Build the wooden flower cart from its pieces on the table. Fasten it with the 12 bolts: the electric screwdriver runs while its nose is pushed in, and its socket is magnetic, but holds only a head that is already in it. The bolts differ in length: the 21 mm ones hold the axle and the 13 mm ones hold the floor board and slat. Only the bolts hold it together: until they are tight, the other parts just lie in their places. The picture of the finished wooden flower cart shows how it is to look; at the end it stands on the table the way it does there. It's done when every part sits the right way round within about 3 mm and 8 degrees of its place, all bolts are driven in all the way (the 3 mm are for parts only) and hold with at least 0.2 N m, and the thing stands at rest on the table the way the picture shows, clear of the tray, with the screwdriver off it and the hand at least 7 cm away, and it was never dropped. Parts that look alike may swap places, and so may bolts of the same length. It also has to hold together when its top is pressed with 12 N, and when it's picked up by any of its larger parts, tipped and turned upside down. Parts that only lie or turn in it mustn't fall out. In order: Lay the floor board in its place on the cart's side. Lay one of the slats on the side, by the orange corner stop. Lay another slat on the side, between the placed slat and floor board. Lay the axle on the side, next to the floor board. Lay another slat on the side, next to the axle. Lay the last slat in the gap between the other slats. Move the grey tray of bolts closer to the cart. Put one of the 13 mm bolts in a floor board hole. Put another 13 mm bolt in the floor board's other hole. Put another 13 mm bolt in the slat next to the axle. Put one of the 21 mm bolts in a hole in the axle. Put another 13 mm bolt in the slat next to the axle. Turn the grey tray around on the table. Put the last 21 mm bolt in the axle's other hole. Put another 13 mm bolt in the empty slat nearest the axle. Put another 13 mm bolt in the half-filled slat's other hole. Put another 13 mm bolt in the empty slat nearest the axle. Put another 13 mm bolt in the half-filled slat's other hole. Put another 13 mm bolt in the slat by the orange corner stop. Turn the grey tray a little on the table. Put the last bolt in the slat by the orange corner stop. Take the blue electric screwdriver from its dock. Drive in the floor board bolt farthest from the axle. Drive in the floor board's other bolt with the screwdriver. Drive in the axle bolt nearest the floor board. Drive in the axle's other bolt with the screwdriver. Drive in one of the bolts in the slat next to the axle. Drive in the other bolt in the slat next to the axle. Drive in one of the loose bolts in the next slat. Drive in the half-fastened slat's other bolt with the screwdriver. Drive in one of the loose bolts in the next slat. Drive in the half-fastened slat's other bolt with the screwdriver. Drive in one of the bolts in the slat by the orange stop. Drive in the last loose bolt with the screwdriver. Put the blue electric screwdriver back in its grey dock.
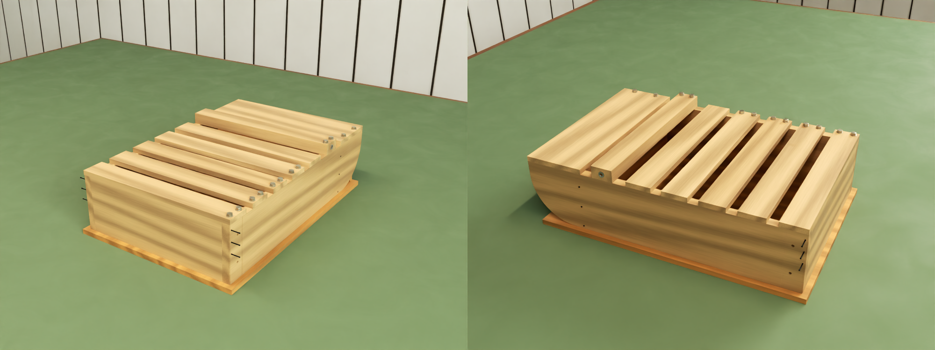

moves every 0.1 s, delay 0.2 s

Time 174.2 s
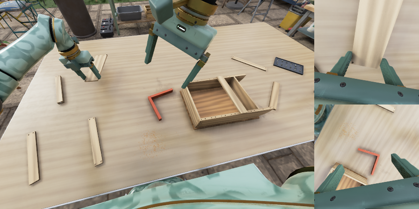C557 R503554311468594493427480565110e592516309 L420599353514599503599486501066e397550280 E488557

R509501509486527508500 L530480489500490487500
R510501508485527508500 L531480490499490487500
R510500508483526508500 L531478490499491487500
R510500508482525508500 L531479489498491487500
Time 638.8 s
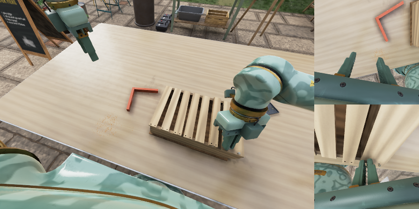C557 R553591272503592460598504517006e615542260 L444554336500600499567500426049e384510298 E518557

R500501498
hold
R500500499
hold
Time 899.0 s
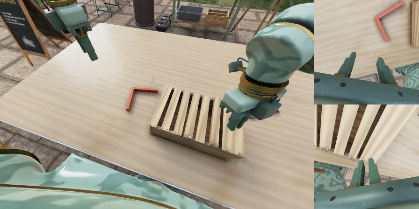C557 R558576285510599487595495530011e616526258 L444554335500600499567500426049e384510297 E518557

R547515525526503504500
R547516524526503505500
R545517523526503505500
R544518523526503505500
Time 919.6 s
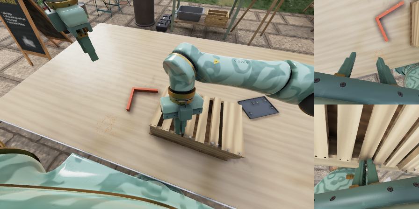C557 R517591285508592461598499518006e582541284 L444554336500600499567500426049e384510297 E518557

hold
hold
hold
hold
hold
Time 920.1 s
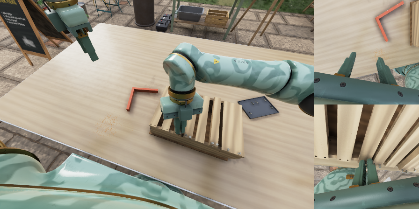C557 R517591285508592461598499518006e582541284 L444554336500600499567500426049e384510297 E518557

hold
hold
hold
hold
hold
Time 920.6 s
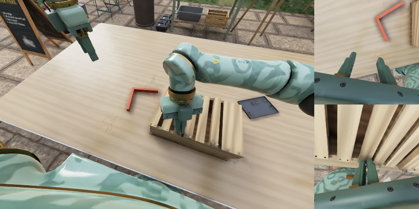C557 R517591285508592461598499518006e582541284 L444554336500600499567500426049e384510297 E518557

hold
hold
hold
hold
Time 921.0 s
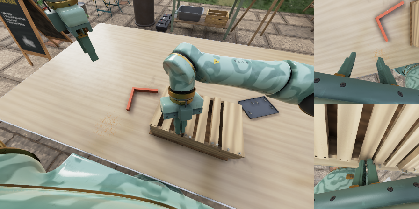C557 R517591285508592461598499518006e582541284 L444554336500600499567500426049e384510297 E518557

hold
hold
hold
hold
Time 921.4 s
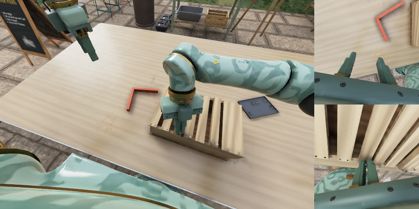C557 R517591285508592461598499518006e582541284 L444554336500600499567500426049e384510297 E518557

hold
hold
hold
hold
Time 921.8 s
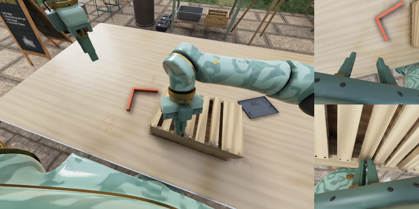C557 R517591285508592461598499518006e582541284 L444554336500600499567500426049e384510297 E518557

hold
R499499500
hold
R498499500
hold
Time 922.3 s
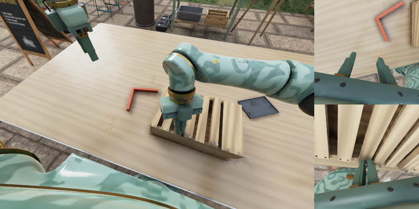C557 R517591285508592461598499518006e582541284 L444554336500600499567500426049e384510297 E518557

R498499500
R498499500
hold
R499500500
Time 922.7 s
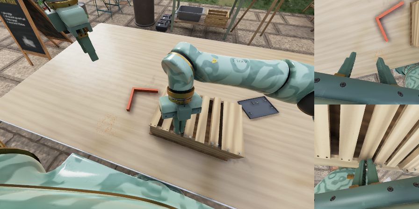C557 R516591285508592461598499518006e581540284 L444554336500600499567500426049e384510297 E518557

hold
hold
hold
hold
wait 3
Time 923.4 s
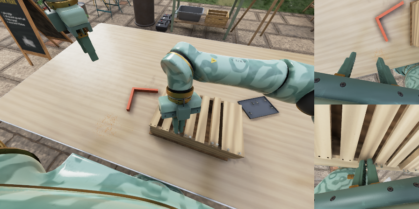C557 R516591285508592461598499518006e581541284 L444554336500600499567500426049e384510298 E518557

hold
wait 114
R500499499500500500505
hold
hold
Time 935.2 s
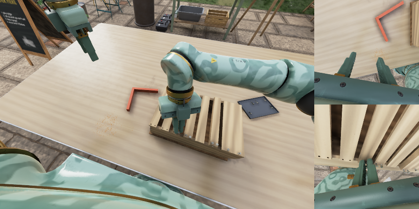C557 R516591285508592461598499518010e581541284 L444554336500600499567500426049e384510297 E518557

R500500500
hold
R500499499
R500497499
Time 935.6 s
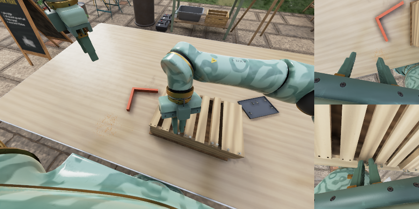C557 R516591285508592461598499518011e581541284 L444554336500600499567500426049e384510298 E518557

R500494499
R500490499
R500489500
R501490502
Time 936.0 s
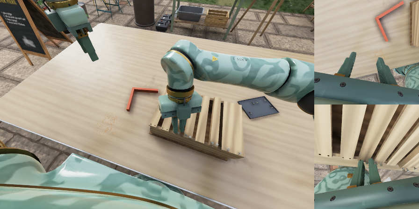C557 R516589285508592461598499518011e581539284 L444554336500600499567500426049e384510297 E518557

R505491507501499501500
R511490513503499501500
R519491522506500501500
R526493529508500502500
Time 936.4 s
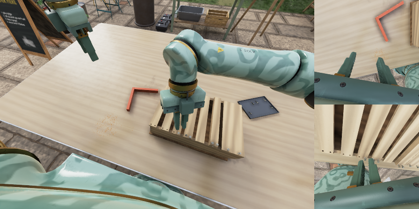C557 R518585288507593463598500519011e583535284 L444554336500600499567500426049e384510297 E518557

R531496534509500502500
R534498535510500502500e523494488
R535498536511499503500
R535496536512499503500
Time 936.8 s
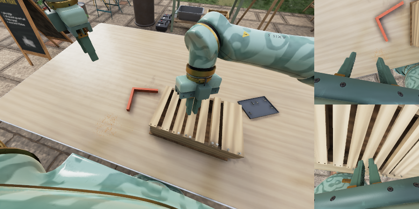C557 R531583302504597475598501519011e592531280 L444554336500600499567500426049e384510297 E518557

R535496536513500503500
R537498535513500503500
R538499533514499503500
R539500531514499503500
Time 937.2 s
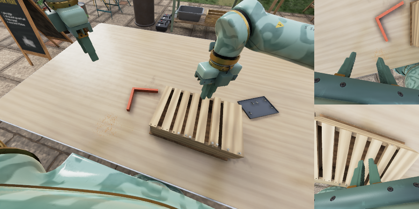C557 R546582318499600493598502520011e601529274 L444555336500600499567500426049e384510298 E518557

R541501529515500503500
R543503528516500503500
R544505525518499503500
R544507523519499504500
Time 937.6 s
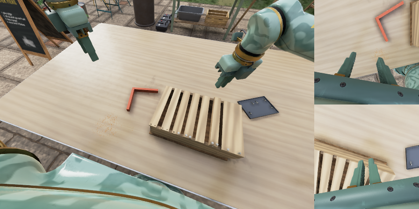C557 R564583331495599514598502522011e611532265 L444555336500600499567500426049e384510298 E518557

R544510519519500504500
R545512514520500504500
R545513507521499505500
R545515500522499505500
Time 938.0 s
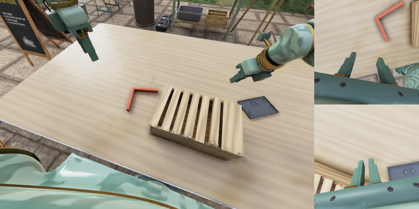C557 R583587340489591540597502523011e621541252 L444555336500600499567500426049e384510298 E518557

R542517493522500505500
R538518486521500504500
R533519481520500504500
R528520478518499504500
